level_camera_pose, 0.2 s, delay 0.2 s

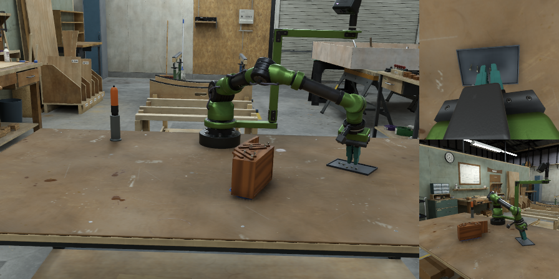R 511 441 1406, 18 95 28, 84 1 -55, 11. Camera 473, 1 26 97, 100 -3 0
R628610602518595528584501445011

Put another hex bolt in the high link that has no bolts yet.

R628612601520593531584501445011
